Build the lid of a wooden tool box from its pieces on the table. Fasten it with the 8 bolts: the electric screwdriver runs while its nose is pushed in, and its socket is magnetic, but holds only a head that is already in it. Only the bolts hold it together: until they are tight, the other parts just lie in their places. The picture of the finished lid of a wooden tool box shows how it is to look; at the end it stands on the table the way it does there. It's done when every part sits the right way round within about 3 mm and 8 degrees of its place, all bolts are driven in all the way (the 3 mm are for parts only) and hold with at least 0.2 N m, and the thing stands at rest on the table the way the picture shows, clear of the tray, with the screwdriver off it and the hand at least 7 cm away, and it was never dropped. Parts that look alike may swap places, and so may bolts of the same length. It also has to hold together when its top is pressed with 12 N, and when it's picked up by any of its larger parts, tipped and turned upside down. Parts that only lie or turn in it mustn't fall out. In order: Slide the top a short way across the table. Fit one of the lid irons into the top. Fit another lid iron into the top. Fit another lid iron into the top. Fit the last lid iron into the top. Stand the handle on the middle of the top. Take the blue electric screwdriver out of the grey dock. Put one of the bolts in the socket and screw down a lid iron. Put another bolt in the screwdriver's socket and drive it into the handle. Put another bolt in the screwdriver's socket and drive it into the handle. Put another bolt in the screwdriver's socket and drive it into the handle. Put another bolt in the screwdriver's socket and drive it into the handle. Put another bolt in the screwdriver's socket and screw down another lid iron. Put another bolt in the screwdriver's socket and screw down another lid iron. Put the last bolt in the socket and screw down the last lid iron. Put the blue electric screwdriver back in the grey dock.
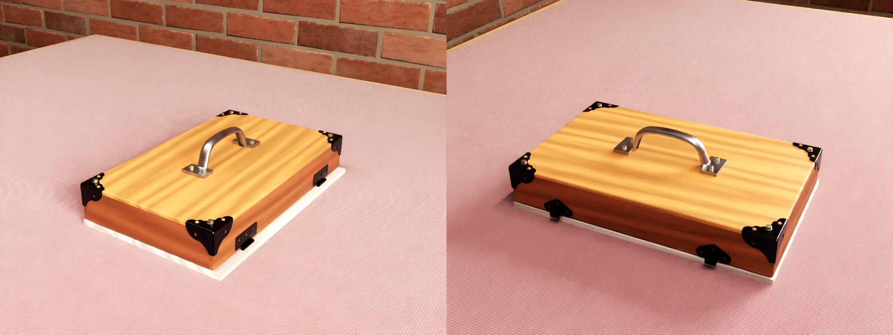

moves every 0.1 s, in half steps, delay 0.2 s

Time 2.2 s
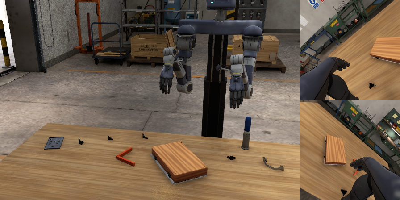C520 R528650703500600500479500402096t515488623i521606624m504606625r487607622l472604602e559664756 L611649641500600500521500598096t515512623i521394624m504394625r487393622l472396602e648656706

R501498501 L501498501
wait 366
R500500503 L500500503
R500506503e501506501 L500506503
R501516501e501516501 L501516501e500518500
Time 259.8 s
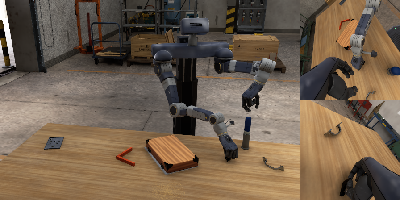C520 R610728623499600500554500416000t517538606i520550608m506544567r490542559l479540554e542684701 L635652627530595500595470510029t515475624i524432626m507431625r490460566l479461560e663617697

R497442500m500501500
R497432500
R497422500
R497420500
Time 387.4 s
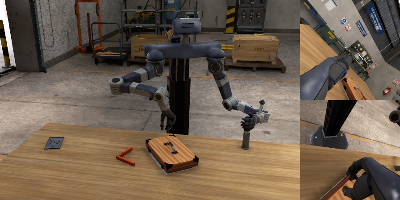C520 R521707681480594471569534563028t515525624i524568626m506568625r490540566l479540559e446646707 L629684663401492494493511599000t564405581i523419605m505416611r487421607l468434589e642697761

Li499512492m500514492r501513492
Li500510491m500511490r500510490
Li500509491m500510490r500509490
Li500508490m500509489r500508489
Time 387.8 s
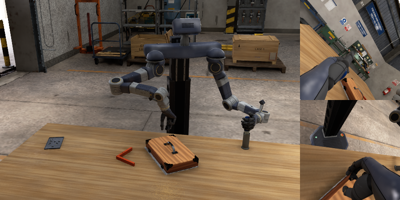C520 R521707681480594471569534563028t515525624i524568626m506568625r490540566l479540559e446646707 L629684663401492494493511599000t564405580i522433597m505432603r488436597l469432591e642697761

Li500500501m500507489r500507489
Lm500506489
L497498500m500507488r500499502
L496498499i500501499m500500499r500500499l500505496
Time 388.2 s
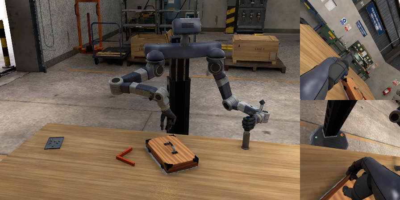C520 R521707681480594471569534563028t515525624i524568626m506568625r490540566l479540559e446646707 L629684663401492494493511599000t564405580i522440590m505443588r488446585l469432591e643697761

L496498496t499499500m500501499r500501499
L494496495t497498499i500502497m500501498r500501498l501505496
L493496493t495498499i500503497m500501497r500502497l501504498
L493496493t496498499i500503496m500502496r500502497l501504497
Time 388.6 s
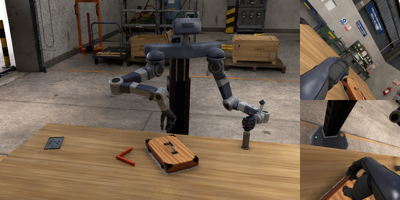C520 R521707681480594471569535563028t515525624i524568626m506568625r490540566l479540559e446646707 L629684662401492493493511599000t564404580i522440590m505446586r488447585l469436587e643697760

Lt496498499i500503496r500502496l500504497
Lt496498499i500503496m500502496l500503498
Lt496498499i500502497r500502497l500502499
Li500502497m500502496l500502499
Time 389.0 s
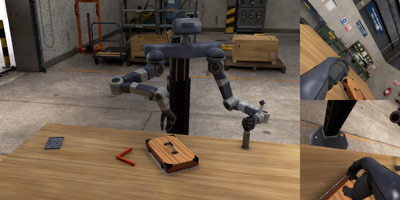C520 R521707681480594471569535563028t515525624i524568626m506568625r490540566l479540559e446646707 L629684661401492493492511599000t559402579i522444586m505448584r488449583l469441584e643696760

Lt498499500i500502497r500501497
Li500502497m500501496r500501496
Lt499500500i500502497m500501496r500501496l501501499
L496492502i500502497m500501496l501501499
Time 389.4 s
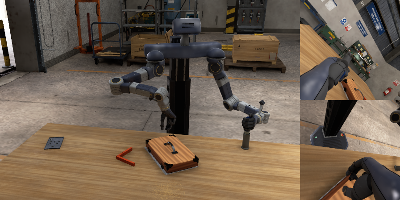C520 R521707681480594471569535563028t515525624i524568626m506568625r490540566l479540559e446646707 L629684661401492493492511599000t555400578i522446584m505450583r488451582l469443583e643696759

L496482502t503501500i500502497r500501496
L497470503i500502496m500501496l500501499
L499460504m500501495r500501496l500501499
L500452503
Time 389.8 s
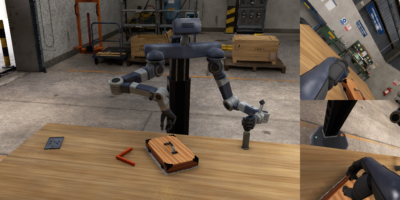C520 R521707681480594471569534563028t515525624i524568626m506568625r490540566l479540559e446646708 L628682661401491494493511599000t556401578i522448583m505451582r488453581l470444582e643696759

L500446503i500502496m500501495r500501496l500501499e517492502
L500440503r500501496l500501499
L499438501t501501501m500501495
L497440503t504502501i500502496r500501496l500501499
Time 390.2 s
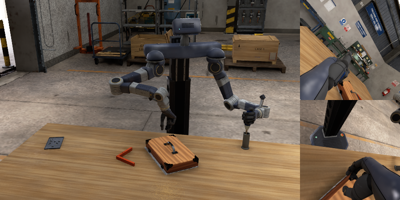C520 R521707681480594471569534563028t515525624i524568626m506568625r490540566l479540559e446646707 L628671661401491494493511599000t558401578i522449582m505453581r488454580l470445581e646695760

L497446503t506503501m500501495
L500452503r500501496l500501499
L500458503l500501499e520488499
L500466503i500501496m500501495r500501496
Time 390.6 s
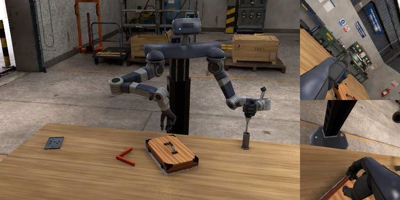C520 R521707681480594471569534563028t515525624i524568626m506568625r490540566l479540559e446646707 L628659661401491494493511599000t563403579i522451582m505454581r488455580l470446580e649693758

L500472503l500501499
L497482503i500501496m500500494r500501495
Li500501496m500500494l500501499
L499496501
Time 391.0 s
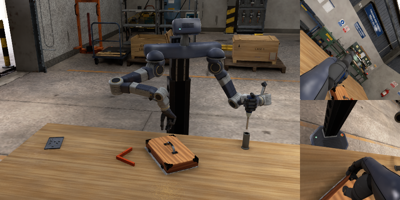C520 R521707681480594471569535563028t515525624i524568626m506568625r490540566l479540559e446646707 L628653661401491494493511599000t564404579i522452581m505456580r489457579l470447579e652691758

Li500501496m500500494
Lr500500495l501501499
Li500501495m500500494
L500498503500500497500r500500495
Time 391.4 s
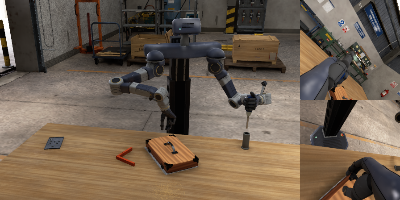C520 R521707681480594471569534563028t515525624i524568626m506568625r490540566l479540559e446646707 L628652661401491494493511599000t564404579i522453581m505456580r489458578l470448579e652691758

Li500501495m500500494r500500495l500501499
hold
Lr500500495
Li500501495m500500494r500500495l500501499
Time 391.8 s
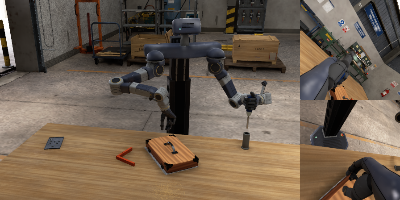C520 R521707681480594471569534563028t515525624i524568626m506568625r490540566l479540559e446646707 L628652661401492493493511599000t564404579i522454580m505457579r489458578l471449579e652691758

hold
Lr500500495
Li500501495m500500494l500501499
hold
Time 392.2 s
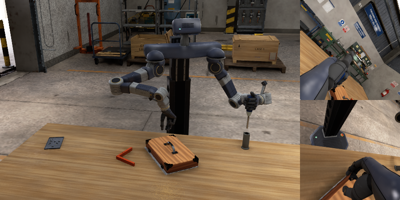C520 R521707681480594471569534563028t515525624i524568626m506568625r490540566l479540559e446646707 L628652661401492493493511599000t564404579i522455580m505458579r489459578l471450578e652691758

Lr500500495
Lm500500494l500501498
Li500501495
Lm500499493r500500495
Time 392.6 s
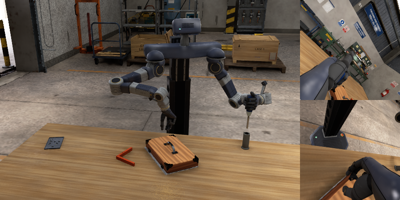C520 R521707681480594471569534563028t515525624i524568626m506568625r490540566l479540559e446646707 L628652661401492493493511599000t564404579i522455580m505459578r489460577l471450578e652691758

Lm500499493
Li500501495
Lr500500494
Lm500499493
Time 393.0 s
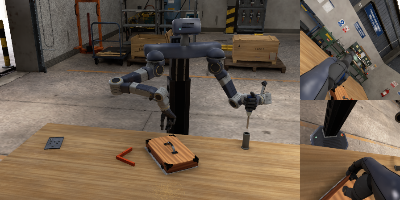C520 R521707681480594471569534563028t515525624i524568626m506568625r490540566l479540559e446646707 L628652661401492493493511599000t564404579i522456580m505459578r489460577l471451578e652691758

Li500500494
Ll500501499
hold
Lm500499493
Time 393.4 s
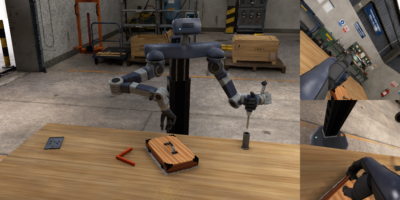C520 R521707681480594471569534563028t515525624i524568626m506568625r490540566l479540559e446646707 L628652661401492493493511599000t564404579i522456579m505459578r489461576l471451577e652691758

Ll501501498
Li500500494
hold
hold
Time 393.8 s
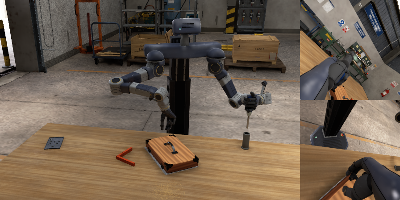C520 R521707681480594471569534563028t515525624i524568626m506568625r490540566l479540559e446646707 L628652661401492493493511599000t564404579i522456579m505460577r489461576l471452577e652691758

Lm500499493
hold
Li500500494
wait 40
B499497498
B497488493
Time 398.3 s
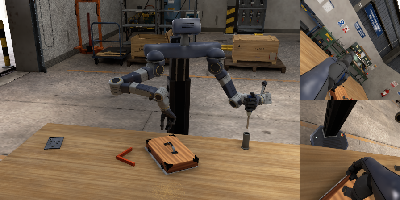C520 R521707681480594471569534563028t515525624i524568626m506568625r490540566l479540559e446646707 L628652661401492493493511599000t564404579i522457579m505460577r489461576l471452577e652691758

B493474486
B488460478
B485450473
B484445470
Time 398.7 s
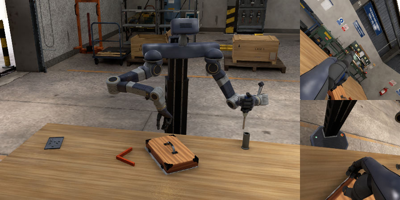C520 R508707683478593472572535561028t515525624i524568626m506568625r490540566l479540559e433646714 L615653659400491497496511599000t564404579i522457579m505460577r489461576l471452577e641691756

B484444470
B485449472
B487458476
B491469482
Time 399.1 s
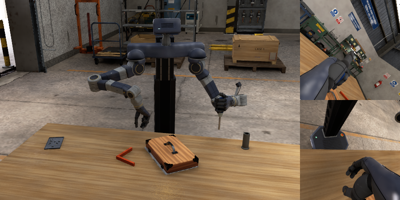C520 R473707693477594474577534554028t515525624i524568626m506568625r490540566l479540559e404646729 L577652659401492506506511599000t564404579i522457579m505460577r489461576l471452577e615691752

L509500502 B495483490
B498492495
B499487493
B498472486
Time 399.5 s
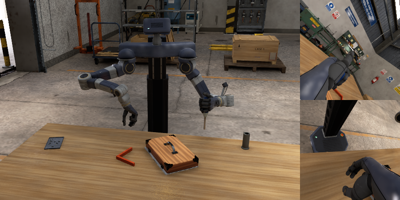C520 R461707697476594475579534551028t515525624i524568626m506568625r490540566l479540559e393646736 L563652660401492510509511599000t564404579i522457579m505460577r489461576l471452577e604691751

B496458479
B494448473
B493443470
B492443470
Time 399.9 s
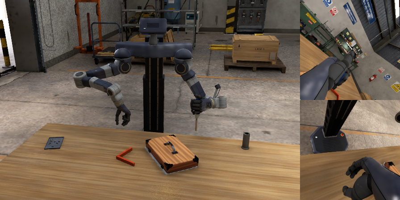C520 R435707704474594476582534545028t515525624i524568626m506568625r490540566l479540559e373646746 L535652659402492517516511598000t564404579i522457579m505460577r489461576l471452577e586691748

B493447472
B495456477
B497468483
B498481490
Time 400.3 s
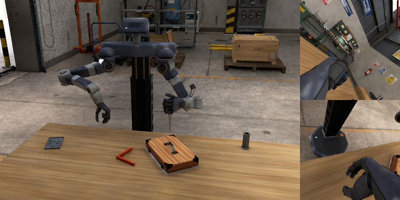C520 R410707713472594478585534539028t515525624i524568626m506568625r490540566l479540559e348646761 L506652662403492524523511597000t564404579i522457579m505460577r489461576l471452577e560691746

hold
hold
hold
hold
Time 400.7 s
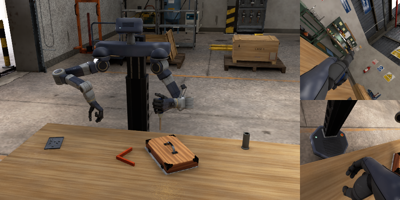C520 R405707715472594479586535538028t515525624i524568626m506568625r490540566l479540559e343646764 L501653662404491526525511596000t564404579i522457579m505460577r489461576l471452577e554691746

hold
hold
hold
hold
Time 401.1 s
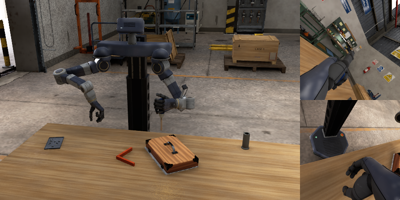C520 R405707715472594479586534538028t515525624i524568626m506568625r490540566l479540559e343646765 L500652662404492526525511596000t564404579i522457579m505460577r489461576l471452577e554691746

hold
hold
hold
Ri500502500
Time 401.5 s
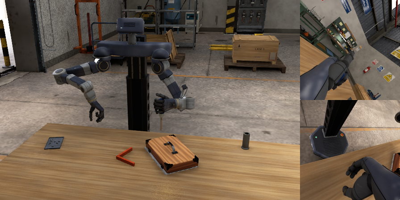C520 R405707715472594479586534538028t515525624i524568626m506568625r490540566l479540559e343646765 L500652662404492526525511596000t564404579i522457579m505460577r489461576l471452577e554691746

Rt499493502i499510502m499494497
Rt499480502i496523502m499479478
Rt500469500i495530499m499476461
Rt501470497i495527496m499484458
Rm501496471
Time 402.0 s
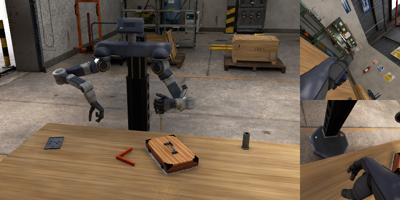C520 R405707715472594479586534538047t514507627i521589628m505548604r490540566l479540559e343646765 L500652662404492526525511596000t564404579i522457579m505460577r489461576l471452577e554691746

Ri496507498m501500487
Rm501500495
hold
hold
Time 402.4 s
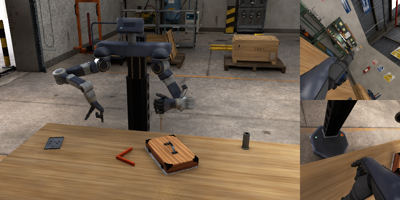C520 R405707715472594479586534538071t515488623i516605624m506544575r490540566l479540559e343646765 L500652662404492526525511596000t564404579i522457579m505460577r489461576l471452577e554691746

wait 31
Rt500501500i500499500
R493500499501504499500t500509501i500491501 L493494505
R481502491501512499500t500514501i500488501 L481490507
R469504483501518496500t500514499i500491499 L469484510500502500500
R459506480503524494500t500512493i500496498 L464482513
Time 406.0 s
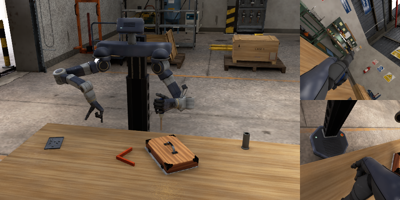C520 R404707715472594480587534536061t515493624i515596627m506543574r490540566l479540559e343646766 L499652662404492526525511596000t564404579i522457579m505460577r489461576l471452577e554692746

R452508476502528491500t500513486i500493489 L460480515499502501500
R446510470504532490500t500511484i500489482 L457478515
R441510466504536490500t501512489i501489484 L451474516500502500500
R440508465502536491500t501512494i501491491e499506516 L446472519501502501500e498498493
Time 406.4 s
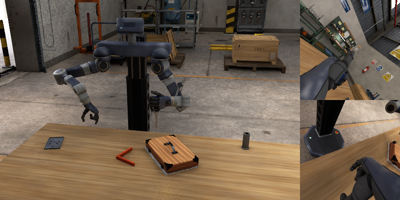C520 R395709709474596487594528519037t516511615i515584620m506543574r490540566l479540559e342649771 L491648665404490527526512596000t564404579i522457579m505460577r489461576l471452577e552693746

R440508468502536491500t501510498i501490498 L443470522500504503500
R439508469501536490500t501512499i501488500 L443470522
R440510468500536492500t501507500i502488500 L442470520499502501500
R440510468500536492500i501495500 L440470519500502503500e497496479
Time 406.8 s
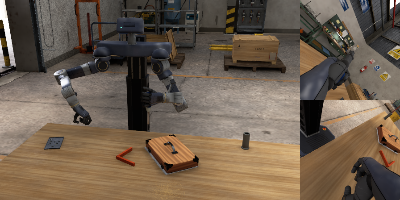C520 R382711702479598497598521493017t517525606i517571608m506543574r490540566l479540559e342651774 L479642668405488530528511595000t564404579i522457579m505460577r489461576l471452577e551693744

R442508469498536490500t500503500i500495500e503508503 L440470519500502503500
R442508469498536490500t499496500i500497499 L440472519499502501500
R440508471497536492500t500504497i502489495m500500497r500500498l500500498 L443472519499502501500e500490470
R440510468495534490500t502513492i504483490r500500497 L446472519500502503500i500500494
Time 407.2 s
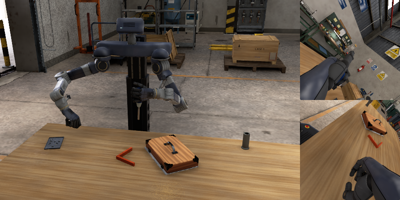C520 R368714695486599501593514466006t518532606i518562608m506543574r490540566l479540559e343653775 L466636672406486531530512595000t564404579i522457579m505460577r489461576l471452577e549691739

R439510469495534490500t502517491i503484490m500500497l501500497 L451472516500502503500
R442508469497536492500t501511495i501493497m500500497r500500497e502506491 L454474515
R445508472495536493500t499495505i498510506m500500502r500500502l500500502 L458478514500502500500
R447508472494534495500m500500504r500500502l500500502 L461478514500502500500e500480470
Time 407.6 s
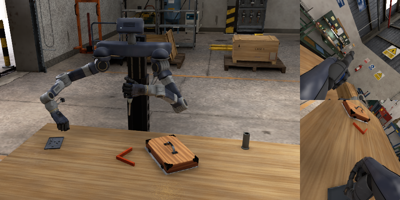C520 R355716688494600502582506443000t518539602i520550602m506543571r490540563l479540557e344656774 L454630675407484533532513594000t564404579i522457579m505460577r489461576l471452577e549689732

R452508473494530495500 L467480513499502501500
R458506478494526495500r500500502l500500501 L471484514e497486476
R465506482496522496500t500499500 L475486510501500501500
R469502483496520496500 L478486510
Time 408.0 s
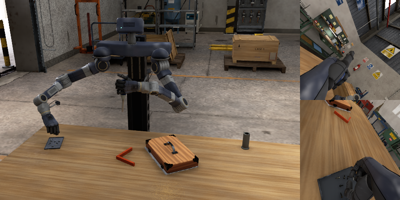C520 R344718681500600499565500424002t517534606i518560608m507543574r490540565l479539559e345658772 L445626678408484535533513593000t564404579i522457579m505460577r489461576l471452577e548686726

R477502487497516497500 L484488509500502500500
R483502492497512497500 L486490506
R490500496 L490492505
R496500499499502501500
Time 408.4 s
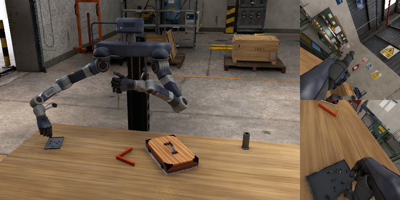C520 R337720677503600496553495416003t517534606i518560608m507543574r490540566l479539559e346659771 L440624679408482536534513593000t564404579i522457579m505460577r489461576l471452577e547683722

hold
hold
hold
hold
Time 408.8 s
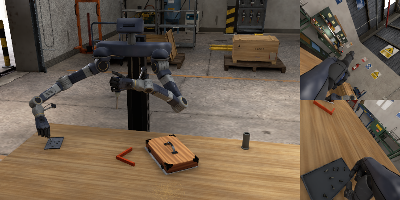C520 R336720677502600496553495415003t517534606i518560608m507543574r490540566l479539559e346659770 L439623680408483536534513593000t564404579i522457579m505460577r489461576l471452577e547683722

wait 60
R503502503
R506514500
R507526498
R508534497500498500500
R508534497
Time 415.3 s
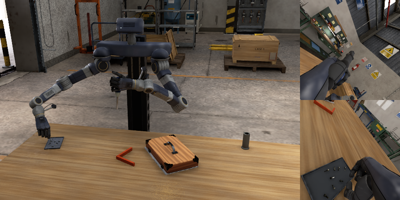C520 R337722677502600496553495415003t517534606i518560608m507543574r490540566l479539559e347661770 L439623680408482536534513593000t564404579i522457579m505460577r489461576l471452577e547683722

R507530498e508508485
R503524500 Le503496500
R501518501
R503512503
